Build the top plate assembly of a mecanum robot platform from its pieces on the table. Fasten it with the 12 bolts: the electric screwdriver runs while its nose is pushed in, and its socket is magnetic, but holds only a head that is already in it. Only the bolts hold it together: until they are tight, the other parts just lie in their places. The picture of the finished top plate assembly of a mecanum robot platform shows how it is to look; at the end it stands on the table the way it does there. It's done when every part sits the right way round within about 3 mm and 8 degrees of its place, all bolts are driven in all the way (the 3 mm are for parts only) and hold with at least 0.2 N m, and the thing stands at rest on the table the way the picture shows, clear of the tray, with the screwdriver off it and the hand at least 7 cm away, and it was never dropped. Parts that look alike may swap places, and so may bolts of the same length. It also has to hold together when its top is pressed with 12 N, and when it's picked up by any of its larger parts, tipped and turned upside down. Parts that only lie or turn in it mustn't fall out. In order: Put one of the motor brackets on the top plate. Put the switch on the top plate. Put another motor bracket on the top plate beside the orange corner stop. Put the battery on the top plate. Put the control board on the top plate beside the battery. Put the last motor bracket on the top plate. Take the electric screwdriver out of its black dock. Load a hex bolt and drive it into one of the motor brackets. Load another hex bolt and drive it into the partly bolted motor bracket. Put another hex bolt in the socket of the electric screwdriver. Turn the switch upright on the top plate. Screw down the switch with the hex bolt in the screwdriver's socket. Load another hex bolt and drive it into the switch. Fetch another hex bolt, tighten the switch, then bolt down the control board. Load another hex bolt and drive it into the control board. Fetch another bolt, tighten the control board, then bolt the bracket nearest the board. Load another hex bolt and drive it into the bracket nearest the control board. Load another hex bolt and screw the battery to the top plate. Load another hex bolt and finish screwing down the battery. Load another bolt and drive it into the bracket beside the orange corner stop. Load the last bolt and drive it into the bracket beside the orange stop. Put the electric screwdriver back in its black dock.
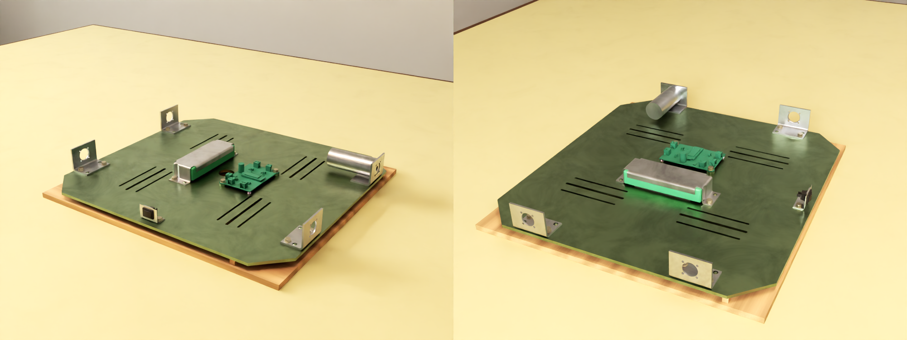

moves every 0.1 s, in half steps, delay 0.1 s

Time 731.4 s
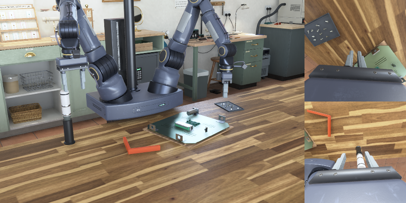C518 R416590574500600500414500448059e403509647 L586627655500600500492500400012e557509696

R457468542502484499500 L515494556500464500500
R457476540500482500500e461524548 L515496558502464499500
R459486540501482502500 L515498558502464499500
R467504533501484502500 L515502556500462500500
R480522520500488500500 L514506554500462500500
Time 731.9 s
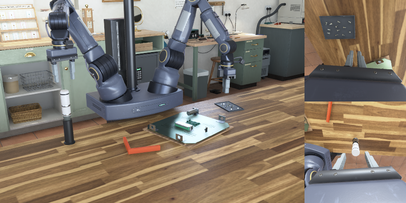C518 R405584585500600500424500435059e392515660 L591626670500600500527500404012e554508705

R490530509500492500500 L516510552500464500500
R499528502 L515514548500464500500
R501518502 L513520542500464500500
R501512502 L510526539502464499500
R501506502 L507534527502472499500e520508468
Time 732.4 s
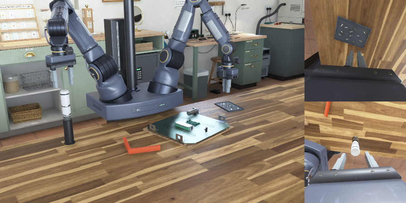C518 R404591587500600500428500431059e391516662 L594630683500600500559500419012e555508707

L503540518500480500500
L500538508500490500500
L501528504
L500514500
hold
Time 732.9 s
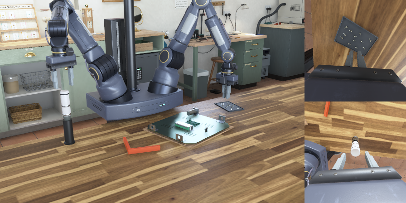C518 R404591587500600500427500431059e391516662 L595639686499600500569501427012e561511699

R498500501
hold
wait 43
R501506502 L500490500
R501516502 L502478499500498500497
R499530502 L502474499500490500507
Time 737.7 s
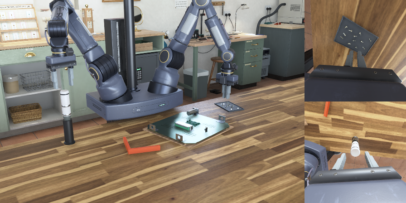C518 R404592587500600500427500431059e391515662 L595639686500600500568500427012e561511699

R499540502 L502478501500480500500
R498540501 L506486500500472500500
R500536500 L510494497500468500500
R500534500 L510502499500464500500
R500530500 L512506499500466500500
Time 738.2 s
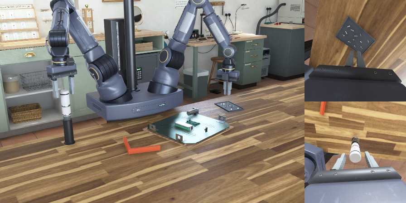C518 R404602587500600500427500431059e393514659 L597634685500600500582500443009e558509701

R500530500 L514510498500464500500
R500528500 L512512499500466500500
R500524500 L512512499500466500500
R501524502e504496484 L512514499500464500500
R502524501 L512514499500464500500
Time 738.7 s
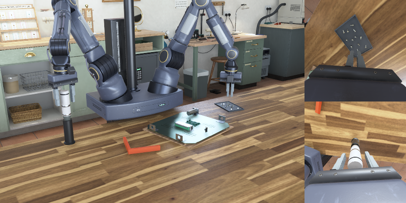C518 R404610587500600500427500431059e397512654 L600637685500600500596500473009e561511696

R500522500 L512514497500466500500
R500518500 L510514497500466500500
R499514502 L508514498499466498500
R499508502 L508514500499466498500e510512475
L507516502500466500500
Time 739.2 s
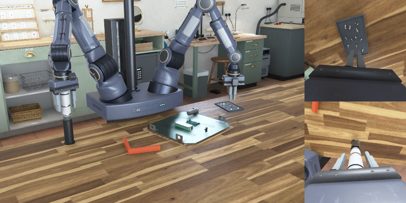C518 R404616587500600500427500431059e399510649 L603641684500600500600500507009e565514690

L506516500500466500500
L504516501500468500500
L502520501500474500500
L502524501498482501500
L502522501498490501500
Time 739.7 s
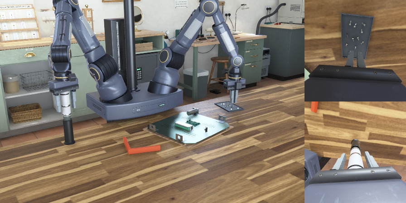C518 R404616587500600500427500431059e399510649 L605646684500600500593500536009e569518684

L500518500
L498512501
hold
hold
R498498501500500500460
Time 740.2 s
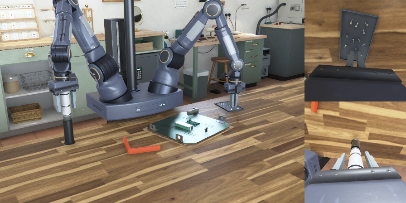C518 R404616587500600500427500431059e399510649 L605650684499600500591501541009e572521683

R498498501500500500460
R499500502500500500460
hold
hold
R500498500500500500460
R501498502500500500465
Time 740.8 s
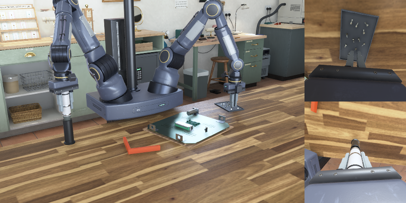C518 R404616587499600500427500431035e399510649 L605650683499600499591501540009e572521683

hold
hold
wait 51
L501506502
L501510502
L501510502
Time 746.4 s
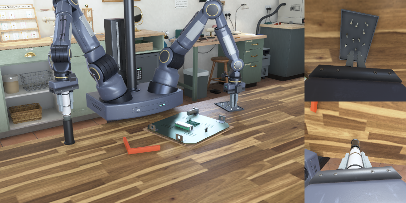C518 R404616587499600500427499431035e399510649 L605651684499600500591501540009e573521683

L498510501
L500508500
L500504500
L500502500
L499502502
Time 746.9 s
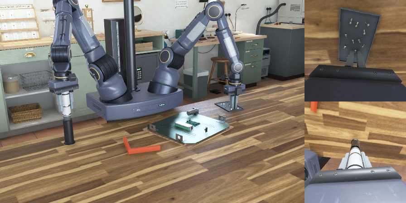C518 R404616587499600500427499431035e399510649 L605653683499600500591501540009e575523682

L499502502500500500491
hold
hold
L499502502500500500500
hold
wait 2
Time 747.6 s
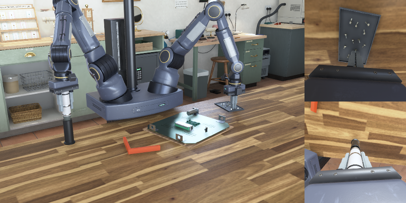C518 R404616587499600500427499431035e399510649 L605653683500600500591500540002e575523682

hold
hold
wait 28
L498500501
R499492502 L498488501
R499482502 L498474501
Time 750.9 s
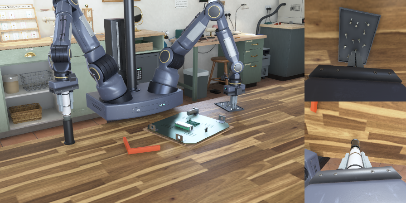C518 R404616587499600500428499431035e399510649 L605653683500600500591500540002e575523682

R498472501 L493460498502492508500
R500464500 L485454491507482517500
R500462500 L483460484508478523500
R500462500 L480472478509476525500e490506463
R501460502 L476478471507474527500
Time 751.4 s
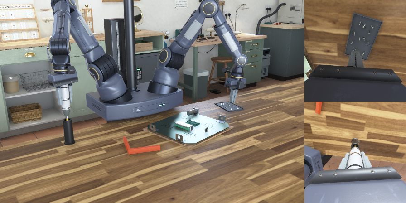C518 R404608587499600500427500431035e395512655 L602643681487599503585510552002e568519680

R501454502 L472480466507474527500
R501448504 L472482464507474527500
R501440502 L471484462507474527500
R502428501 L471486462509476525500
R509414502 L468488459509474525500
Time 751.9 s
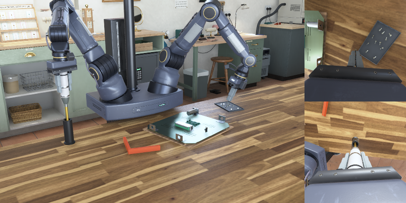C518 R404594587499600500427499431035e392515661 L595638671461592505564524573002e568522671

R539426508 L468490457507474525500
R573444512e494502493 L468490457507474527500
R593456515 L469490454507474527500
R600466517 L471490454507476525500e510526475
R602476518 L469490452507474525500
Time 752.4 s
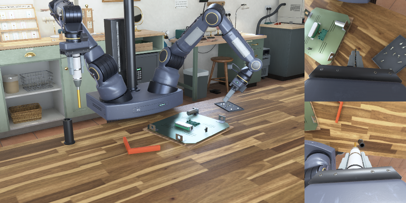C518 R421577589499600500427499431035e390516662 L586635658439580499538530588002e571528664

R602482518 L468492450507474527500
R602484518 L470490450507474527500
R601484515 L471488452507474525500
R601484515 L471488452507474525500
R604486516 L470490450507474525500
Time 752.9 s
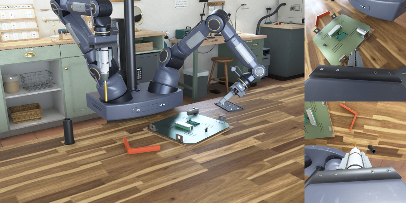C518 R449573593499600500427499431035e395512652 L578632644423563488508528596002e573534659

R604488518 L470490450507474525500
R607488519 L468488449507474527500e504520482
R603488520 L473488451509474527500
R598490519 L475488453509474525500
R601490521 L473488451507474525500
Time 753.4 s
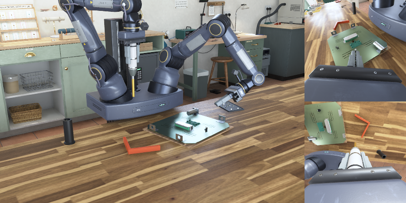C518 R478570598499600500427499431035e408507638 L570629630415544472478518596002e575540655

R598492519 L473490451507474525500
R601494521 L473490451507474525500
R598494519 L476488455508476523500
R598494518 L477488461508480521500
R602496517 L480490464504484515500
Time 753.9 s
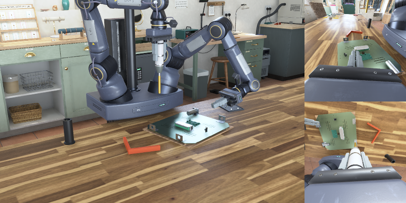C518 R506569603499600500427499431035e428505627 L563627616415527455454503589002e576542654

R602500517 L485492473502490508500
R602502518502500499500e598516488 L487492481501494504500e489500490
R598500518 L491494490
R599500515
R600506517
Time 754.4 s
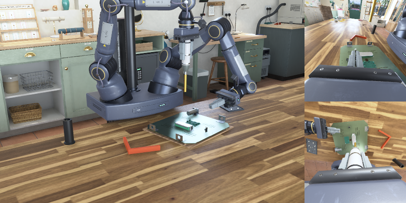C518 R534569607499600501427500431035e455509622 L560625610417523449448498585002e574542652

R596512518
R587522516
R576530513
R547538506
R517540502
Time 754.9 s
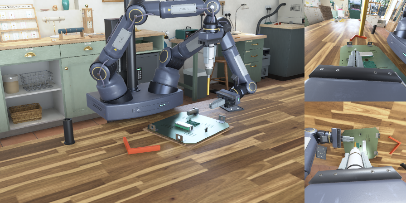C518 R559576611499600501427500431035e480520623 L560625611417523449448498585002e574542652

R499530498
R498518499
R498506501
hold
hold
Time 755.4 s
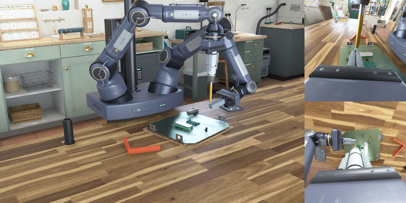C518 R560582611499600501427500431035e483522622 L560625611417523449448498585002e574542652

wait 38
R498498501
R498502499
R499504498
R498504499
R498502501
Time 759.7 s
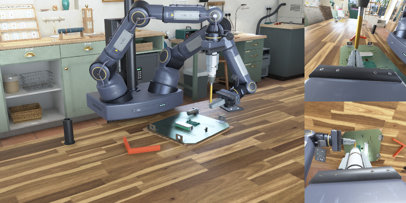C518 R561584611499600501427500431035e483522622 L560625611417523449448498585002e574542652

R498500501
R499500502
R496500501
R496500501500494500500
R496498501500478500500
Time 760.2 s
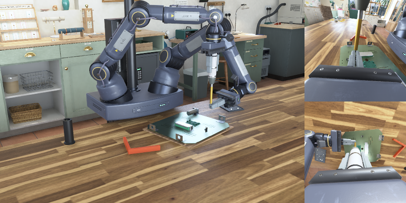C518 R561585611499600501428500431035e483522622 L560625611417523449448498585002e574542652

R496500501500466500500
R496500501500462500500
R496498501500462500500
R498498501502462499500
R498498501502462499500
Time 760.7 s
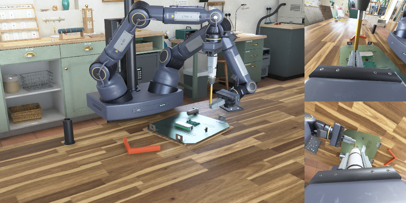C518 R560585611499600500454500411035e483523620 L560625611417523450448498585002e574542652

R498500501499464498500
R496498501499462498500
R496498501499462498500
R496498501499462498500
R498498501500462500500
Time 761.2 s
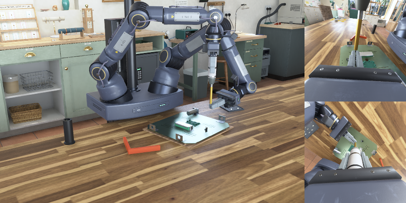C518 R560585611499600500488500401035e482523618 L560625611417523449448498585002e574542652

R498498501500462500500
R498498501499462498500
R498498501501462498500
R498496501502462499500
R498498501500462500500
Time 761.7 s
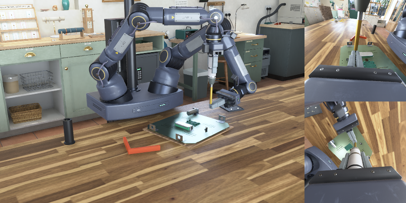C518 R560585611499600500525501403035e482524616 L560625611417523449448498585002e574542652

R496496501499462498500
R496496501499464498500
R498496501499464498500
R498498501500462500500
R498498499500462500500
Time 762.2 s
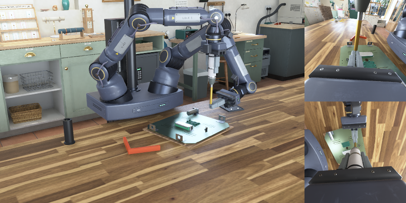C518 R560585611499600500557501418035e482525615 L560625611417523449448498585002e574542652

R498496499499462498500
R496496499499462498500
R498496501499462498500 L499498502
R498496501499462498500
R498496501499470498500
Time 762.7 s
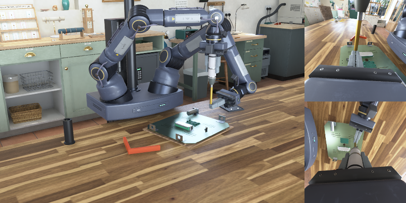C518 R560585610499600501583501444035e482527613 L560625611417523449448498585001e574542652

R498496501498484499500
hold
hold
hold
hold
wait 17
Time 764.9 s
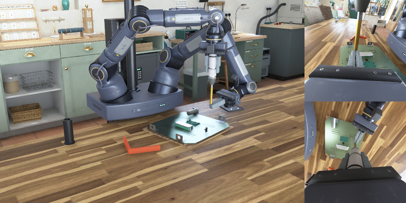C518 R561585610499600500589501454035e482527612 L561625611417523449448498585002e574542652

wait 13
L496500501500502500514
L496500501500502500508
hold
hold
hold
hold
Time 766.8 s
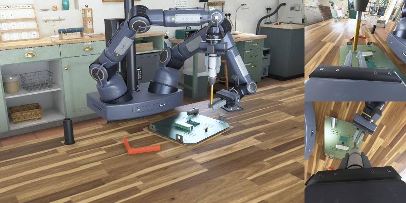C518 R561585610500600500589500453035e482527612 L560625611416523450448498586016e574543652

R496494501 L503498503
R496488501 L513500511
R496478501 L526502520503496497500
R494466500 L539506531511490493500
R486458493500506500500 L544506540518484491500
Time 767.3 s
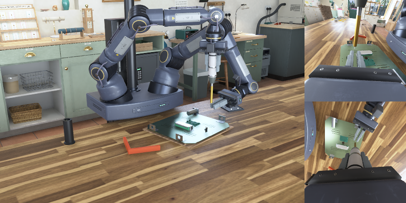C518 R561583610500600500589500454035e482526613 L564626613417524449447498585009e576543653

R470460481500514500500 L540506543524482489500
R454472469500518500500 L534506543527480487500e487470512
R444488461500520500500e454484473 L530508544527480487500
R444502459500518500500 L531508546527480487500
R444514461500518500500 L532506550529478486500
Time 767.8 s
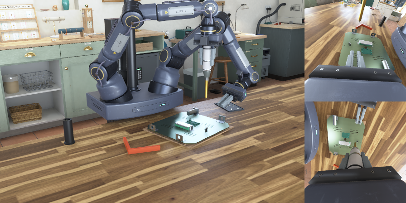C518 R552576604500600500582500443035e474522610 L575628624430544444433487573009e574536658

R445520465500518500500 L528504552527478487500
R445526463500516500500 L527506555527478487500
R447528462500516500500 L527506555527480487500
R447532462500518500500 L527506557529480486500e474478503
R452534467500516500500 L526506557527480487500
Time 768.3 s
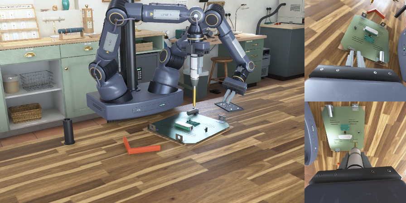C518 R538583593500600500572500430035e460519606 L584630639449566445417479552009e569528663

R454538469501516502500 L526508557527480487500
R455544472501518502500 L528510559527478487500
R461548477500518500500 L526510559527478487500
R468548480498516499500 L525510562529480486500e477496483
R477546485498512501500 L522510560529480486500
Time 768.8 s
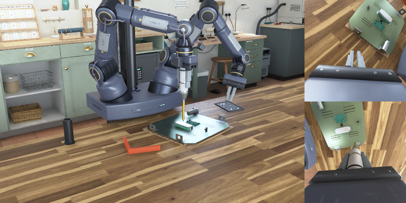C518 R526595585500600500559500419035e452518603 L592633654468584457406480529009e563523663

R488540493500508500500 L519512557527478487500
R493534498 L517514557527478487500
R496526499 L517516556527480487500
R498520501 L516518554528480488500
R499514502 L514520552528480488500
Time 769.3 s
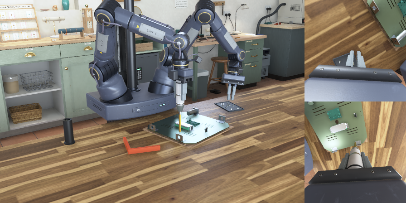C518 R523607583500600499554500416035e452520601 L597637670487596477401487505009e558524658

R499510502 L512524546527480487500e490534453
R499504502 L512532536524482488500
L508540523518486491500
L504540514511492495500
L500530508
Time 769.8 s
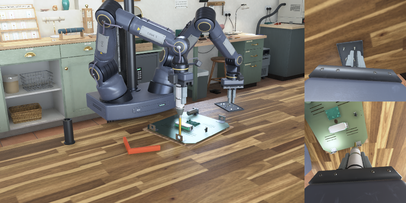C518 R523610583500600499554500416035e453520600 L601645681499600498401499486009e557532647

L499518502
L498506501
hold
hold
hold
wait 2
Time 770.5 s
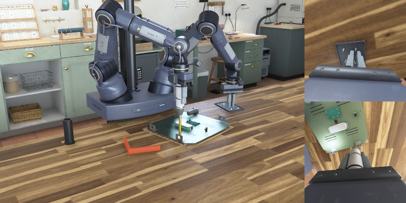C518 R523610583500600499554500416035e453520600 L601650682500600500401500484009e560535647

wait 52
R498498501 L498502501
R496500499 L498508501
R495502497 L498510501
R495500497 L499510502
R496498499 L499508502
R496498501 L498504501
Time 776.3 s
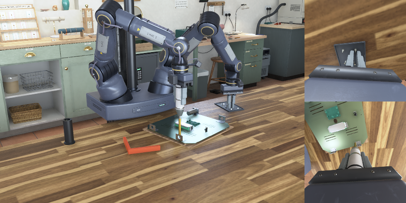C518 R522611582500600499554500416035e453521600 L601652682500600500401500484009e562536647

L498502501
R498500501
R498502501
R499502502
R499500502
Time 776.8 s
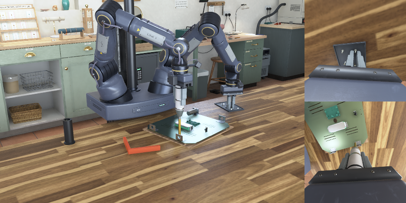C518 R522611582500600499554500416035e453521600 L601653682500600500401500484009e562537647

R498500501
hold
R498498501
R499498502
R498500501
L500498500500500500491
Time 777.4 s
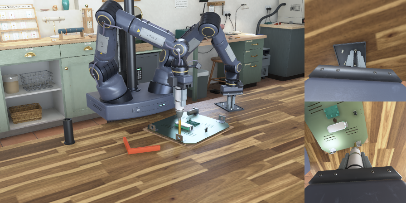C518 R522612582500600499554500416035e453521600 L601653682500600500401500484009e562537647

hold
hold
hold
hold
hold
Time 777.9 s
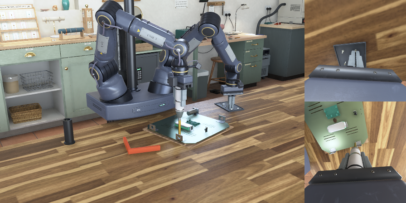C518 R522612582500600500554500416035e453521599 L602653682500600500401500484002e562537646

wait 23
L499496502
R498500501 L497488503
R498502501 L496476499498500499500
R498504501 L495462495494502500500
R498508501 L493458487488504501500
